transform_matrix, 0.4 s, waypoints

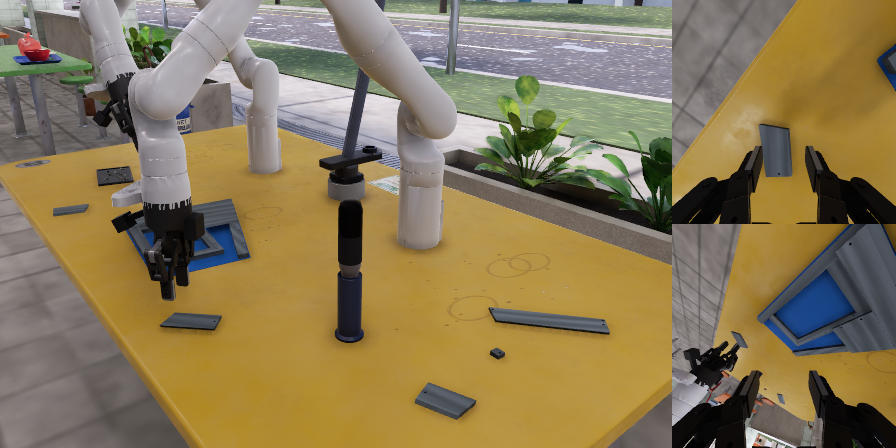R 509 -31 218, -4 58 -81, -77 -54 -35, 54. L 609 302 71, 3 3 -100, -75 -66 -4, 47. Camera 914 1144 536, -56 -73 -39, -79 61 0
right matrix: 0.641 -0.767 -0.037 0.509 -0.611 -0.539 0.579 -0.031 -0.464 -0.348 -0.814 0.218; gripper: 0.054
left matrix: 0.662 -0.749 0.033 0.609 -0.750 -0.661 0.030 0.302 -0.001 -0.045 -0.999 0.071; gripper: 0.047

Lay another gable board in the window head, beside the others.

right matrix: 0.938 -0.331 -0.106 0.500 -0.231 -0.820 0.523 0.015 -0.260 -0.466 -0.846 0.217; gripper: 0.053
left matrix: 0.719 -0.694 0.038 0.615 -0.695 -0.718 0.028 0.312 0.008 -0.046 -0.999 0.045
